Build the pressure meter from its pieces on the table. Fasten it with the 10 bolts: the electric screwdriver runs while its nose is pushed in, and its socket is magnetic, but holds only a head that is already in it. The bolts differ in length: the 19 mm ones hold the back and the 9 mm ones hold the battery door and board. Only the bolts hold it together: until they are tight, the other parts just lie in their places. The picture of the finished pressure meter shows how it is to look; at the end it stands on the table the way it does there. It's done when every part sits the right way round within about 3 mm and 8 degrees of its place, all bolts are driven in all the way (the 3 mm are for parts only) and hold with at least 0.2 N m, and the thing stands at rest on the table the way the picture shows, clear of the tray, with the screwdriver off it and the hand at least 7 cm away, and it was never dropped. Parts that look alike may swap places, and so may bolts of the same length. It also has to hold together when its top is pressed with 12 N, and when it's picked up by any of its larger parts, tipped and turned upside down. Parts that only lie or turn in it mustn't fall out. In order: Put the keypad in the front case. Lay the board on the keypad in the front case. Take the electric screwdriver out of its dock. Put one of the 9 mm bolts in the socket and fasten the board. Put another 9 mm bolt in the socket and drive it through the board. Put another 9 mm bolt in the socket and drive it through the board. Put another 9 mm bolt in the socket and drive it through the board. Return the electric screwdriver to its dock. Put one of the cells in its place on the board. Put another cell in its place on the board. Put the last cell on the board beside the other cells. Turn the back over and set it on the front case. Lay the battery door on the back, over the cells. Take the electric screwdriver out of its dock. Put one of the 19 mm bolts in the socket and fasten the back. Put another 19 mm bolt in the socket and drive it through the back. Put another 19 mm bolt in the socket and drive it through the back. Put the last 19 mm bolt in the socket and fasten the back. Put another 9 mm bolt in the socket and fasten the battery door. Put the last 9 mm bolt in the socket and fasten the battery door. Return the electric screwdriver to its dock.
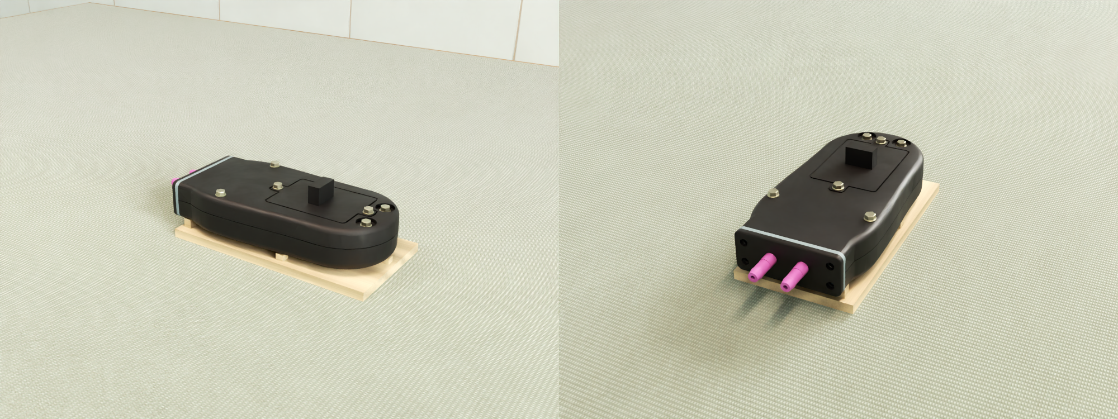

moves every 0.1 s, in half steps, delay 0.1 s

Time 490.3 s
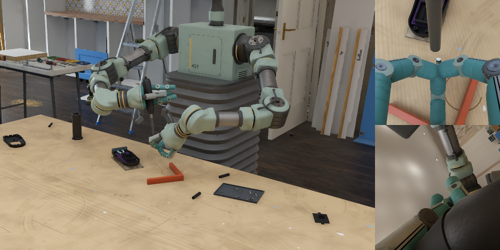C517 R486603674599484502501518598024t500524638i512512656m483510656e418600743 L476651664446563556541461583000t500508633i506497631m494497632e575610652

Rt504510491i497494498m506492497
Rt504509492i503498500m499496499
Rt504510492
Rt504509492m496497499
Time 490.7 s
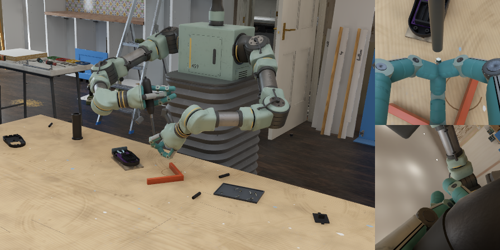C517 R486603674599484502501518598024t500526636i512512655m485509656e418600743 L476651664446563556541461583000t500508633i506497631m494497632e575610652

Rt504510492m497496499
Rt504510491i500496500m497496499
Rt504510491m497496499
Rt504510491i500496500m497496498
Rt504509492i501497500m496496498
Rt504509493i502497500m500494497
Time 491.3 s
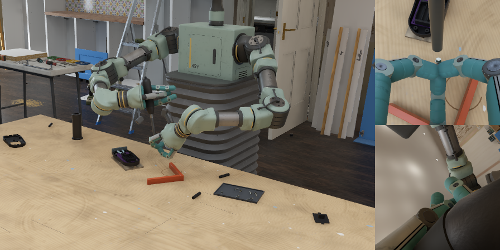C517 R486603674599484502501518598025t500527635i512512655m485508656e418600743 L476651664446563556541461583000t500508633i506497631m494497632e575610652

Rt504509493m496497499
Rt504509492m492500501
Rt504510491m491501501
Rt504509491i500496500m498498500
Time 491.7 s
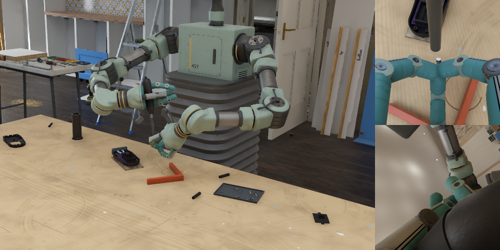C517 R486603674599484502501518598026t500525636i513513655m482508654e418600743 L476651664446563556541461583000t500508633i506497631m494497632e575610652

Rt504509492m502496500
Rt504509492
Rt504508493m502497500
Rt504508493m502497500
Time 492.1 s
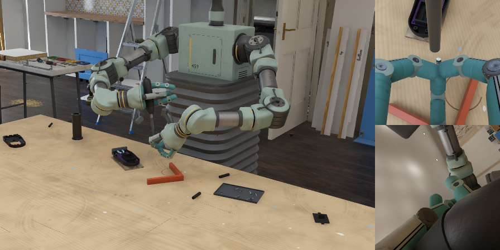C517 R486603674599484502501518598027t500528634i514512656m483508655e418600743 L476651664446563556541461583000t500508633i506497631m494497632e575610652

Rt504508493m502497500
Rt504508493i499496500m503497500
Rt504508493m501498500
Rt504508493i499496500m503497499
Rt504508493i499497499
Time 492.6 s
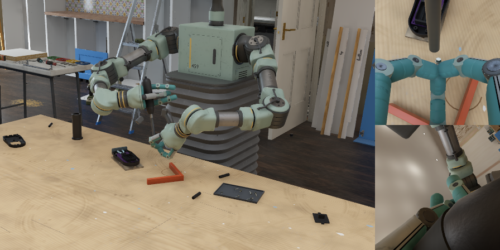C517 R486603674599484502501518598029t500527634i516514656m483509656e418600743 L476651664446563556541461583000t500508633i506497631m494497632e575610652

Rt504508493i496495499m503496499
Rt504508493m503495499
Rt504508493i498496499m504495499
Rt504508493i498496499m503495499
Rt504508493
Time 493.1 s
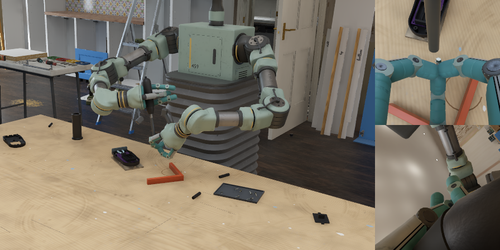C517 R486603674599484502501518598026t500527634i513513656m485508655e418600743 L476651664446563556541461583000t500508633i506497631m494497632e575610652

Rt504509493i497495499
Rt504509493i500496499
Rt504509492
Rt504510491i501497499
Rt504510491i501496499
Rt504509492i501497498
Rt504510492
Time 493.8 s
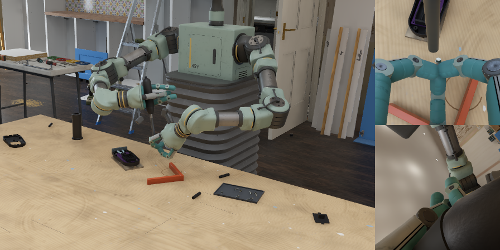C517 R486603674599484502501518598025t500526635i512513656m485508655e418600743 L476651664446563556541461583000t500508633i506497631m494497632e575610652

Rt504509492i503497498m502495499
Rt504509492i504498499
Rt504509492i506500500
Rt504508493i508501501
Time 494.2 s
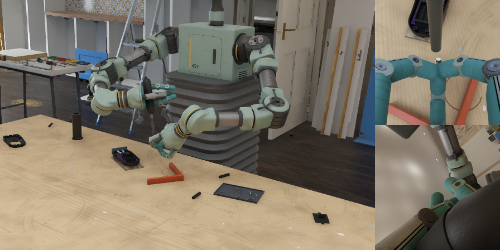C517 R486603674599484502501518598025t500527635i513512653m485508655e418600743 L476651664446563556541461583000t500508633i506497631m494497632e575610652

Rt504508493i501498500
Rt504508493
Rt504508493i497496500
Rt504508493i498497501
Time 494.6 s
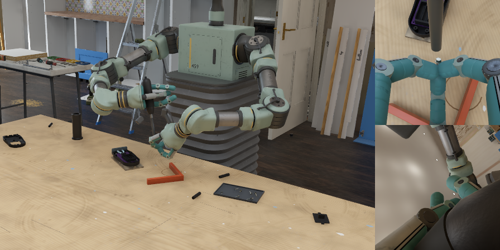C517 R486603674599484502501518598026t500527635i514512653m485508655e418600743 L476651664446563556541461583000t500508633i506497631m494497632e575610652

Rt504508493
Rt504508493i498498500
Rt504508493i500499500m501495499
Rt504508493
Rt504508493
Rt504508493i500498501
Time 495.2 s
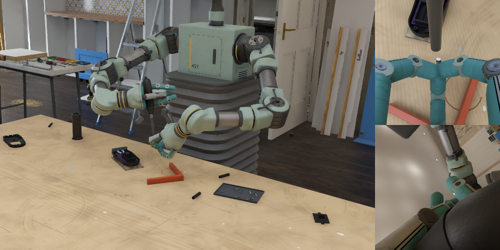C517 R486603674599484502501518598026t500527635i514513655m485507655e418600743 L476651664446563556541461583000t500508633i506497631m494497632e575610652

Rt504508493
Rt504508493i497496499
R503498504498502502500t504508493i494494498
R507500505498504502500t504508493m501496500
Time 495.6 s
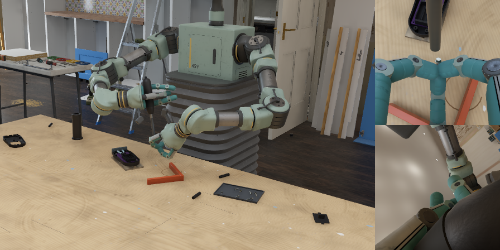C517 R486603674599484502501519598026t500527635i513513655m485507655e418600743 L476651664446563556541461583000t500508633i506497631m494497632e575610652

R511502504496508503500t504508493
R513504504496510503500t504508493i497496499e495506507
R513506504496510501500t504508493m501496499
R511506502496510501500t504508493m503495499
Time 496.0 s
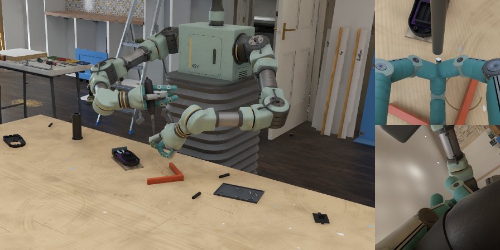C517 R487604674599485498505520598027t500527635i512513655m482509656e417601744 L476651664446563556541461583000t500508633i506497631m494497632e575610652

R511506502496510503500t504508493
R511504502494510503500t504508493 L500496502
R509504502t504508493
R505504503t504508493m505494498
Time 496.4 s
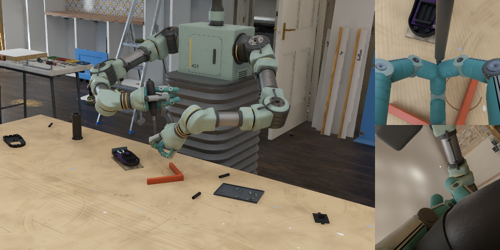C517 R489605674599485493510522597028t500527635i512513655m481510657e416603746 L476651664446563556541461583000t500508633i506497631m494497632e575610652

R503504504t504508493i498496500
Rt504508493
R501500504t504508493i498495499m504495498
R501500504t504508493i498495499m504495498
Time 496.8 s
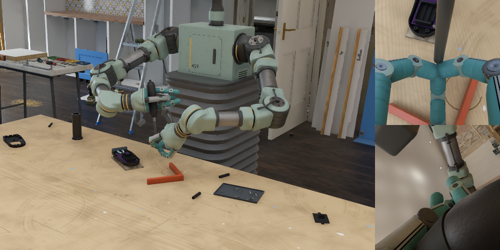C517 R489606674599485493511523597026t500527635i513513656m485508655e417603747 L476651664446563556541461583000t500508633i506497631m494497632e575610652

Rt504508493
R501500504t504508493i499495499
Rt504508493m500496500
R501500504t504508493i498495499m500497500
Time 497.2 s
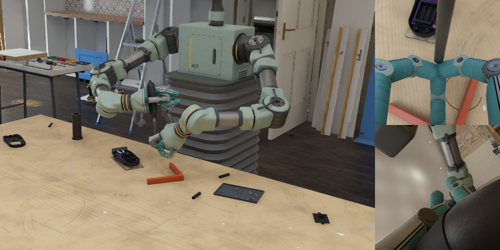C517 R489607674599485493511523597023t500527635i512512655m487507655e417604747 L476651664446563556541461583000t500508633i506497631m494497632e575610652

Rt504508493m501496499
R499500506t504508493m501496499
R492500514493500497500t504508493
R483500526486500489500t504508493
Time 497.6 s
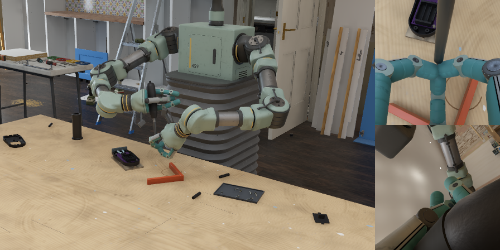C517 R489607675599484493511524597023t500527635i512512655m487507655e417604747 L476651664446563556541461583000t500508633i506497631m494497632e575610652

R475502538476500482500t504508493
R470504543471500479500t504508493i499497500
R470506545471498477500t504508493
R471506540471498479500t504508493
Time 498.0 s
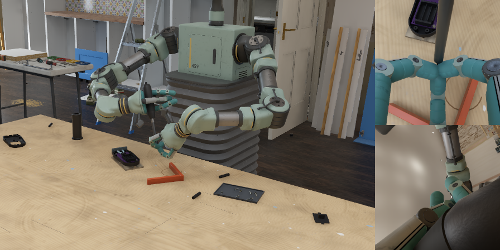C517 R484608680596473496514536592025t500527635i514513656m487507655e417610751 L476651664446563556541461583000t500508633i506497631m494497632e575610652

R475508538474498481500t504508493m500496500e512530510
R478508533476500482500t504508493i497495498
R485504525t504508493m499497500
R494496513493500495500t504508493i499496499
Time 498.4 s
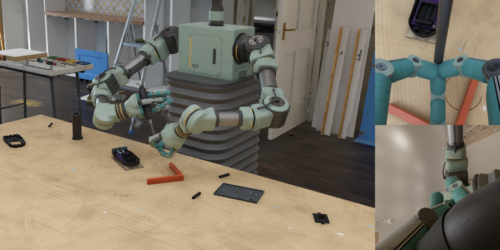C517 R481609685593464500517545587024t500527635i511511655m485508656e418615753 L476651664446563556541461583000t500508633i506497631m494497632e575610652

R503486504502500502500t504508493
R506480499507498507500t504508493i500496500
R508476498510500508500t504508493i500496500
R506474499510500510500t504508493i500497500 Lt500495497i496502498m504502497
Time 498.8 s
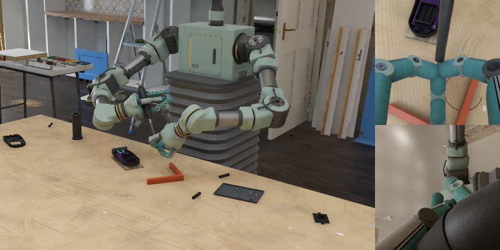C517 R481607684594466499516543589025t500527635i513512655m484508656e417613754 L476650664446563556541461583000t500507632i506497631m494497632e575610652

R506476501510500508500t504508493
R502482502t504508493 L501498504t500496497m505502497
R501498504498500500500t504508493m501495499 Lt500495497i495503497m506503496
Rt504508493 Lt500495496i494504496m507504495
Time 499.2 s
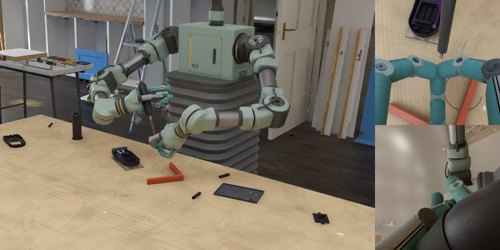C517 R482605684595468498515540590026t500527635i513512655m485508655e416611754 L476651664446563556541461583000t500507633i506496631m494497632e575610652

R501504504t504508493 L500496502t500494496i493504495
Rt504508493 Lm508504495
Rt504508493m500496500
R501496504500500502500t504508493
Rt504508493i499496499 Lm508504494
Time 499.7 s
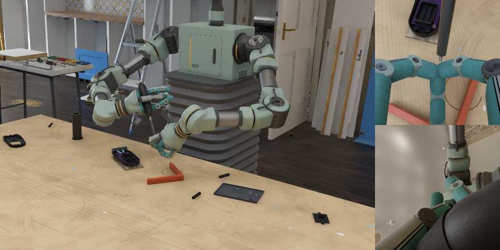C517 R482606684594467499516541590026t500527635i513512655m483509656e416612754 L476650664446563556541461583000t500507633i506496631m494497632e575610652

Rt504508493m500496499
Rt504508493m502495499
Rt504508493m501495499 Lt500494496
Rt504508493i499496500m501495499
Rt504508493m502495499
Rt504508493i500497500
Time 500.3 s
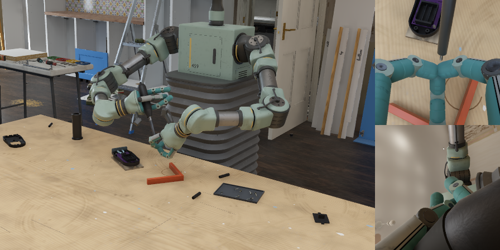C517 R481606684594467499515541590025t500527635i512512655m485508656e416612754 L476650664446563556541461583000t500507633i506496631m494497632e575610652

Rt504508493
Rt504508493
Rt504508493
Rt504508493
Rt504508493
Rt504508493
Rt504508493
Rt504508493
Rt504508493
Rt504508493
Rt504508493
Rt504508493
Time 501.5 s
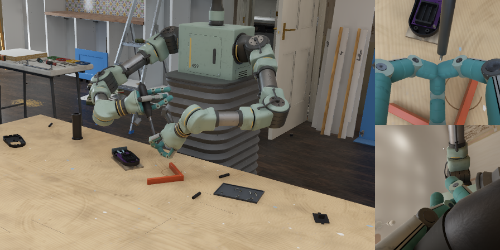C517 R481606684594467499515541590025t500527635i513512655m485508656e416612754 L476650664446563556541461583000t500507633i506496631m494497632e575610652

Rt504508493
Rt504508493
Rt504508493m502495499
Rt504508493
Rt504508493
Rt504508493
Rt504508493
Rt504508493
Rt504508493
Rt504508493
Rt504508493i500497499
Rt504508493
Rt504508493
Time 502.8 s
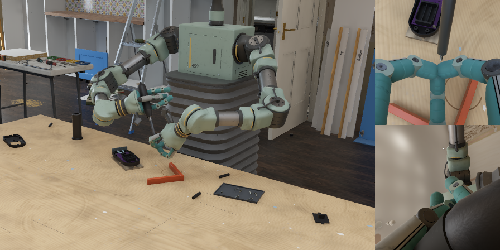C517 R481606684594467499515541590025t500527635i512512655m485508655e416612754 L476650664446563556541461583000t500507633i506496631m494497632e575610652

Rt504508493i499496499
R500494502t504508493i498496499m501495498
R495486505t504508493
R485480505504502499500t504508493m500496499 L502498502
R465484499514506497500t504508493i499496500 L509498492t500496497i495503497m505503496
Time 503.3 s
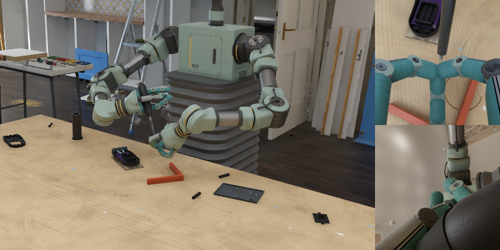C517 R481606684594467499515541590022t500527635i510511654m487507654e416612755 L476650664446563556541461583000t500507633i506496631m494497632e575610652

R444496486523512493500t504508493 L515500483502498498500t500501498i500500499m500500498
R426508476533516491500t504508493 L505506485511492492500t500504500i504498501m496498501
R412516468538518488500t504508493i502498500 L486512492519488484500t500504500m496497501
R408520467542520488500t504508493i503498501 L466518505526482477500m497498501
